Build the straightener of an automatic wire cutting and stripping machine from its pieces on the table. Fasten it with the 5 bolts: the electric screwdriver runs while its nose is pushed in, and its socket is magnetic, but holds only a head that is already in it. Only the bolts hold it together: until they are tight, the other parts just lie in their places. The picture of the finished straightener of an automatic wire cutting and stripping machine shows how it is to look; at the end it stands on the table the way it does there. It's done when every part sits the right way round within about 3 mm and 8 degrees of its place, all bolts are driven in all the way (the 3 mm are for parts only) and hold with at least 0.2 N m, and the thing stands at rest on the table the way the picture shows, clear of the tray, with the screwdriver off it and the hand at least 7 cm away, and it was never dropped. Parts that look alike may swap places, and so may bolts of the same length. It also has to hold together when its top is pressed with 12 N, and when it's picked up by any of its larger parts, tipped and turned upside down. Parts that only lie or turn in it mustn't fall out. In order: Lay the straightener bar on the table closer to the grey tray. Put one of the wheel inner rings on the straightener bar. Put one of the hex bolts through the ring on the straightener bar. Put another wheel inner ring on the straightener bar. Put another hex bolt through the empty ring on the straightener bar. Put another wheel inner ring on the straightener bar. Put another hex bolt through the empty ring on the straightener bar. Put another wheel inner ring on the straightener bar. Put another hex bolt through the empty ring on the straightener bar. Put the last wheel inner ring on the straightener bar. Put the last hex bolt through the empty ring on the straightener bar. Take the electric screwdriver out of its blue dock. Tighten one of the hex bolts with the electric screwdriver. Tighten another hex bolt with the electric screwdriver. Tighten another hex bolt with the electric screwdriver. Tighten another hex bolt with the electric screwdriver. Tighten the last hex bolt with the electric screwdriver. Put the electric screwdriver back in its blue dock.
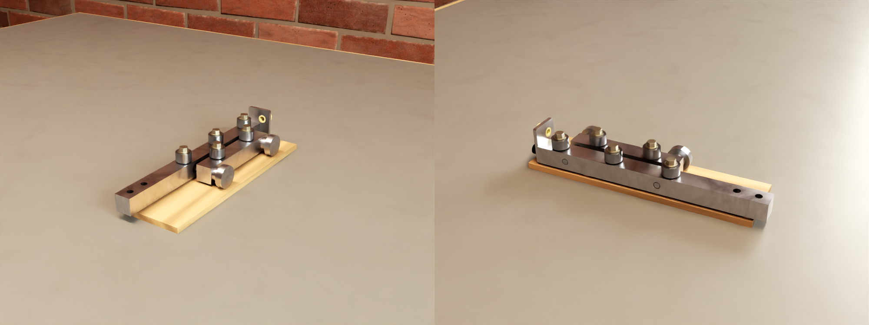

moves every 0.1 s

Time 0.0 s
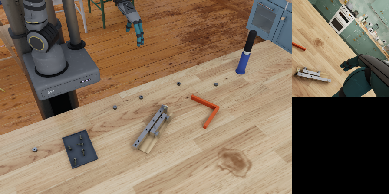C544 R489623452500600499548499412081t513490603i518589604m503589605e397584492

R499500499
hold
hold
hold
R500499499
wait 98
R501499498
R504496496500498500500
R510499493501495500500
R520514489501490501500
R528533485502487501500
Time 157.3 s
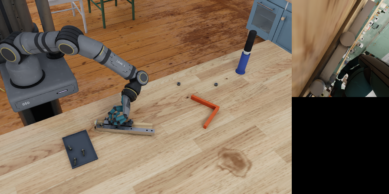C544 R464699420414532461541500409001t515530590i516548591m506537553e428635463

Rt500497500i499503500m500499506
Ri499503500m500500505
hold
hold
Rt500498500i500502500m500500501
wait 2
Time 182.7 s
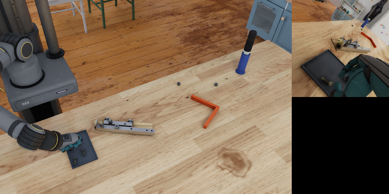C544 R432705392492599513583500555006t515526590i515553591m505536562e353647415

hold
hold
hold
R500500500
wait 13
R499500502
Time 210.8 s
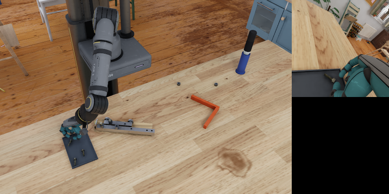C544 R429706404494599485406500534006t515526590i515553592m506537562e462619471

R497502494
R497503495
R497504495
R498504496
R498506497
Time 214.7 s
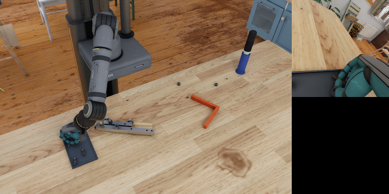C544 R427710402494599485406500534000t515532589i516546591m506536557e462623469

hold
hold
Rm500501498
hold
Ri500496498
Rm500501499
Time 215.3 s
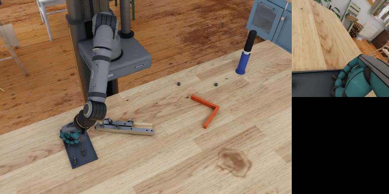C544 R427710402494599485406500534000t515533589i516546591m506537553e462623469

hold
Re523507501
hold
R501496500501499500500
R502488500502497500500
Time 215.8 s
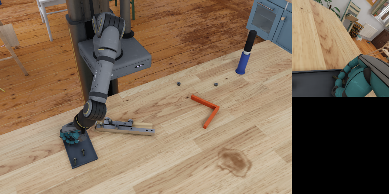C544 R427710402494599486406500534000t515533590i516545590m506538553e467624469

R506481501505492502500
R512477503510485504500i501497499
R518478504515478506500
R523480506519474506500
R525483506520471507500
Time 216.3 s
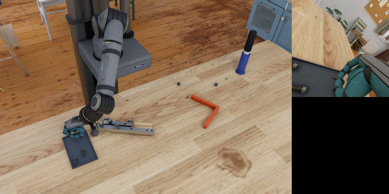C544 R433702404490600501401490509000t515532590i516545591m506538553e470620472

R527485507521471507500t501504498
R527487507521470507500
R528489508521470507500
R528490507521470507500
R528491508521470508500
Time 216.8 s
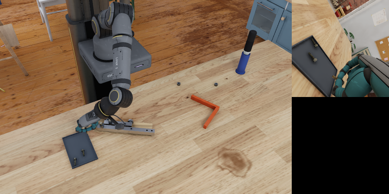C544 R443697407477595521407484468000t515533590i516545591m506538553e475616477

R528491508521470508500
R528491508521470508500i500496498
R528492508521470507500
R528493509521471507500
R528494510521470507500
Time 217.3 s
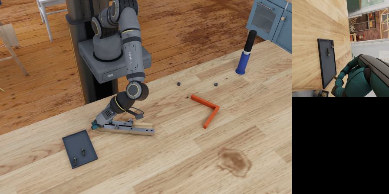C544 R455693411453582533434492425000t515533590i516545591m506538553e479613481

R527495510521470507500
R528495510521470507500
R527496509521471507500
R527499509520472507500
R524502509519473507500
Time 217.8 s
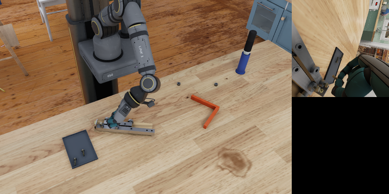C544 R464691414433567532466510406000t515533590i516545591m506538553e481610486

R520506508516478505500
R513510505511484504500
R507510503506491502500
R503507501
hold
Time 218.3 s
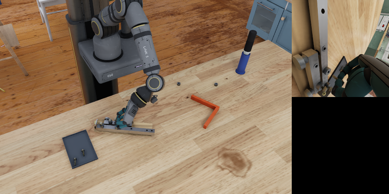C544 R470694416423559525487524404000t515533590i516545591m506538553e483610487

hold
hold
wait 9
Rt500504499
hold
hold
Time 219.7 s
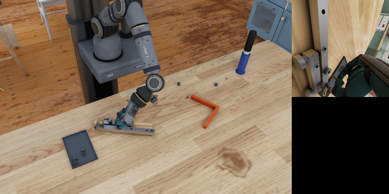C544 R470694416423559525487524404000t515533590i516545591m506538553e483610487

hold
hold
hold
hold
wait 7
Ri501496497
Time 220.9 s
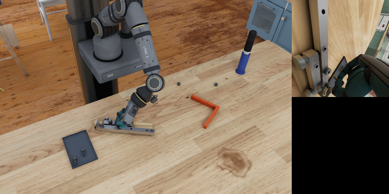C544 R470694416423559525487524404000t515533590i516545591m506538553e483610487

hold
hold
hold
hold
hold
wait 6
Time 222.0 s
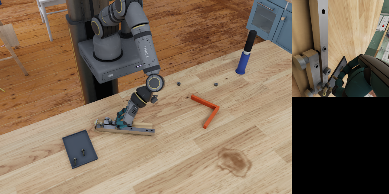C544 R470694416423559525487524404000t515533590i516545591m506538553e483610487

hold
hold
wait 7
Rt501503498
hold
hold
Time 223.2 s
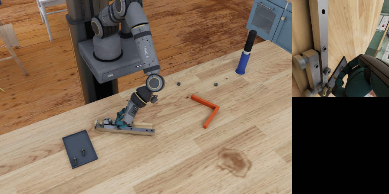C544 R470694416423559525487524404000t515533590i516545591m506538553e483610487

hold
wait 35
R499501499500500501500
R498503498499500502500
R497505497499500503500
R497506497499500503500
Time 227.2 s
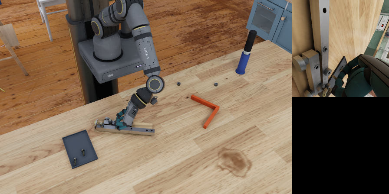C544 R469695416422558525486522404000t515533590i516545591m506538553e483611486

R498507498499500503500
R498507499499499503500
R499506499
R498505499499500501500
R498503499499500501500
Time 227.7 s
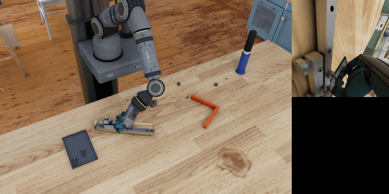C544 R469698415420555524486521403000t515533590i516545591m506538553e485613485

hold
R498501499499500503500
R499501499497500506500t500503499
R500501499496500509500
R501501500495500511500
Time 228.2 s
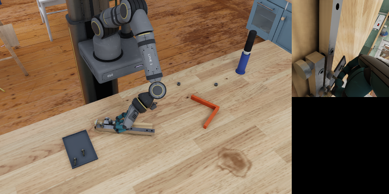C544 R468698415417551522484517403000t515533590i516545591m506538553e487615485

R501500501494500512500
R501501501494500512500
R501501501494500512500
R501501501495500511500e510515498
R502502501495500511500
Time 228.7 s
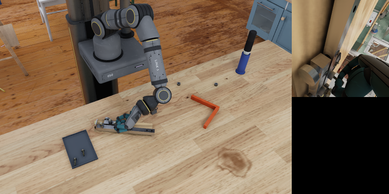C544 R468698415410539519482507402000t515533590i516545591m506538553e492621485

R502502501496500510500
R501503501496500508500
R500502500497500506500
R500503500
R500503500
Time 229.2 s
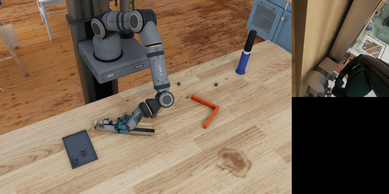C544 R469699415406530517482500402000t515533590i516545591m506538553e495626485

R499503500
R499502500
hold
hold
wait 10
R500500500
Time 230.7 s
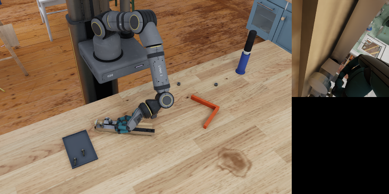C544 R469699415406530517482500402000t515533590i516545591m506538553e496626485

R501500500
Rt500502499i500498499
Rt500499500i500501500
hold
Rt500498500i500502500
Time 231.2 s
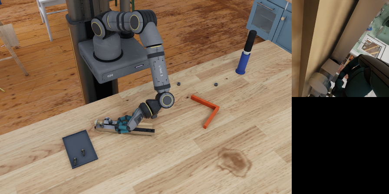C544 R469699415406530517482500402000t515533590i516546591m506538553e496627485

Rt500497500i500503500
hold
hold
hold
Rt500497500i499504500
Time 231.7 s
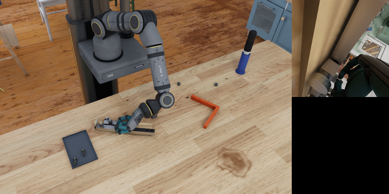C544 R469699415406530517482500402001t515530590i516549591m506538553e496627485

hold
Ri499502500
Rt501500500m500499502
Rt500498500i500502500m500499505
Rm500498506
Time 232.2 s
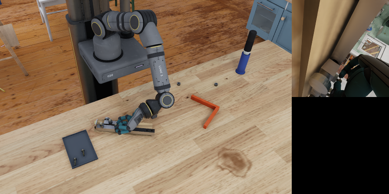C544 R469699415406530517482500402005t515527590i515552591m506537555e496627485

Ri500502501m500499506
Rm499500505
hold
hold
Rm500500501
hold
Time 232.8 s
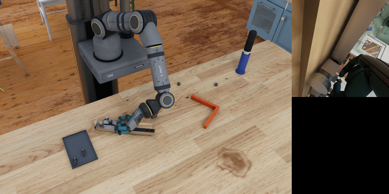C544 R469699415406530517482500402007t515526590i515554592m505537562e496627485

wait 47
R500495500
R501488501501499499500
R506482507504494497500t500499501
R515481517508487494500
R524483527513480491500i500501500
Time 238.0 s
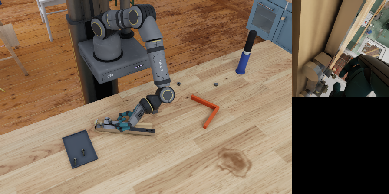C544 R471695417406532513488504401008t515525591i515554592m505536562e495620488

R530488533516475488500t500499500
R533493537518473487500t500499500i500502500
R535497539519472486500
R536499540520472486500t499499500i499501500
R536500540520471486500
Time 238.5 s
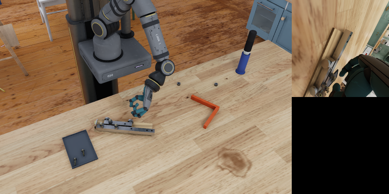C544 R485693431413548488527526407010t515524591i515556592m505537562e485602501

R536501539520471486500t500498500i500501500
R536501539519471486500t500499500i500501500
R536501539519472486500t500499500
R535502539519472486500t500499500
R535504538520472486500i500501500
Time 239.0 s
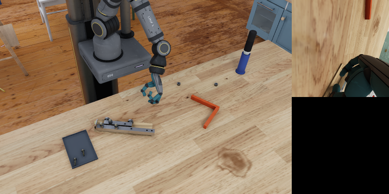C544 R501694447433568472566539436012t514522591i514557592m505537562e473593511

R535505536520472486500t500499500
R533505534519473486500t500499500
R531505531518475487500
R528504528516477488500t500499500
R526505525514479489500
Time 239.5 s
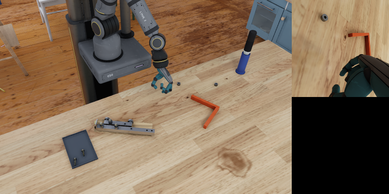C544 R515697462457585471590537476013t514521591i514558592m505537562e466591513

R524505523513480490500t500499500i500501500
R523506522513481490500
R523506522513481490500
R524506522514481490500
R526506524515480490500
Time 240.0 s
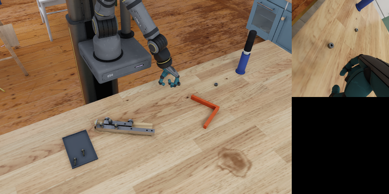C544 R524699471474594476596528504014t514520591i514558592m505537562e464592507

R528507525516478489500
R529509527516477488500
R529511526517477487500
R525513523515480488500
R518515516512485491500
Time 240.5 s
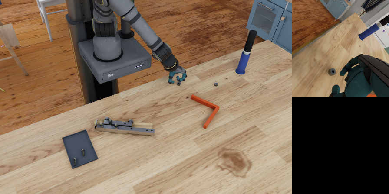C544 R537704484495600494591507541015t514520591i514558592m505537562e461601488

R510513510507490494500
hold
hold
hold
hold
hold
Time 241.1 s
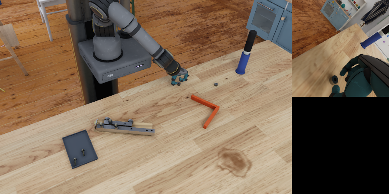C544 R540707487501600500587500549015t514520591i514558592m505537562e461607481

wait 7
R500500500501500501500t500499500i500501500
R500500500503500502500
R500501500507500504500
R500502500513500507500
R501503500519500510500
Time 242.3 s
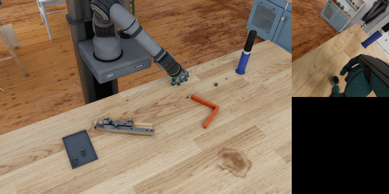C544 R539707487497600506587500549016t514520591i514559592m505537562e462608480

R501503500524500513500
R501504501527500515500
R500504501528500516500
R500504501528500516500
R500504501527500515500
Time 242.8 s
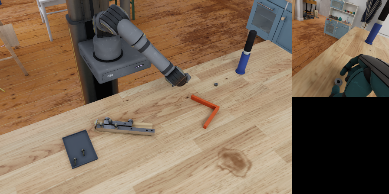C544 R539709489476586544587500549016t514520591i514559592m505537562e470619473

R500503501524500513500
R500503501519500511500
R500502500513500507500
R499501500507500504500
hold
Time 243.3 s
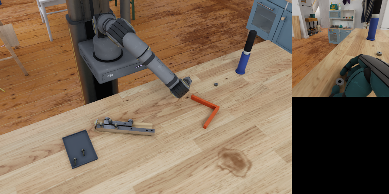C544 R539709490466571562587500549016t514520591i514559592m505537562e475630469

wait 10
R500500500
R499501500
R499502500
R499503500
R499503500
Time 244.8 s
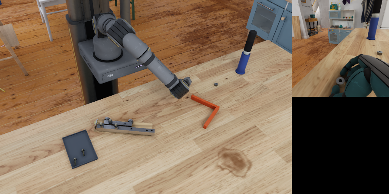C544 R539710490466571562587500548016t514520591i514559592m505537562e476630469

R500503500
R500503500
R500504499
R499499500i499500500
Rt499500500
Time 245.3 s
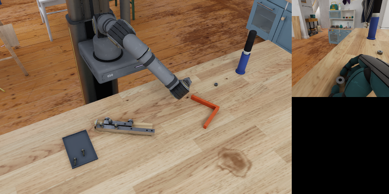C544 R539710490466571562587500549016t515519590i515559591m505537562e476631469

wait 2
R500500499
hold
Rt501504500i501496500
Rt500503499i500498499
Rt501504499i501496499m500500497
Rt500503499i500497499
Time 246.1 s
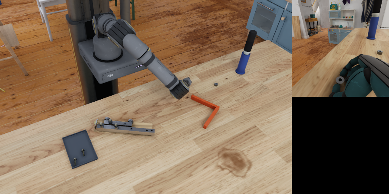C544 R539710490466571562587500549012t514522590i514557591m505537562e476631469

hold
Rt500502500m500500497
Rt500502500i500498500
Rt500502500m500500497
Rt500502500i500498500m500500497
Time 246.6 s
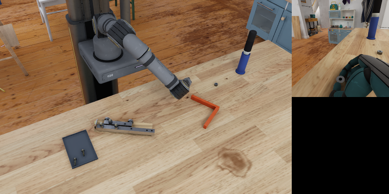C544 R539710490466571562587500549007t514526590i515553591m505537557e476631469

Rt500502499i500497499
Rt500503499m500501498
hold
hold
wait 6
R499497499
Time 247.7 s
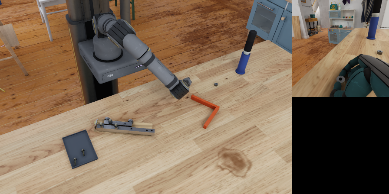C544 R539710490466571562587500549006t514527589i515552591m505538554e476631469

R499490498499500501500
R499482492496502503500
R499475481490505508500
R499475468483509513500
R500478458478512517500
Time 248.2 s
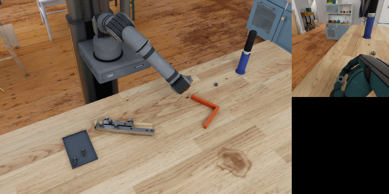C544 R538704485463574557589511544006t514527589i515552591m505538554e475624472

R501482452475514518500
R501486449473515517500
R501489449472516516500t501502500
R500492448471516515500
R500494448471516514500
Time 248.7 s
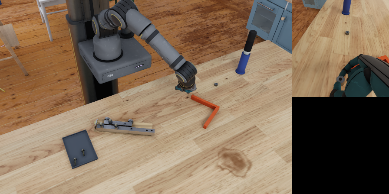C544 R539699466455581539589541518006t515527590i515552591m505538554e479615480

R499496448470516513500t500503499i500497499
R500497448469516511500
R500498448468517509500
R500498448468516508500
R500499448468516507500
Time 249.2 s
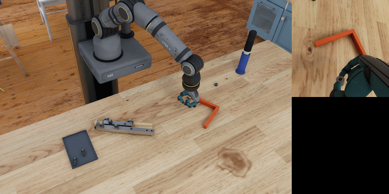C544 R538698441448584513580554473005t515527590i515552591m505538554e486613486

R500501448467515505500
R500503448467515504500
R500504448467514503500
R500505449468513502500
R500506450469511500500
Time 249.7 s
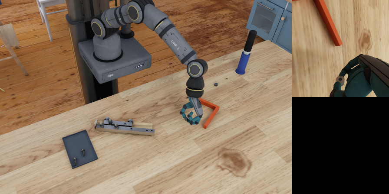C544 R538699419443581488567537436005t515527590i515552591m505538554e495618490

R499509452470510499500
R499512454471509499500
R500515456473508498500
R500518463476506498500
R500520474483503498500
